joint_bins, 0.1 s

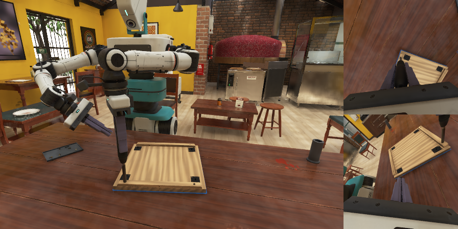R joints 72 36 -92 87 -53 60 -34, 408 -11 105, -32 70 -64, 80 -16 -57, 2. L joints 87 18 -84 55 -96 93 -14, 601 163 162, -1 2 -100, -77 -64 -1, 30. Torso joints 363. Base. Camera 1078 443 440, -92 -23 -31, -24 97 1

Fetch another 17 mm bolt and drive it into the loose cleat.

115 119 138 115 132 129 95 0 128 128 128 128 128 128 128 0 128 128 128 128
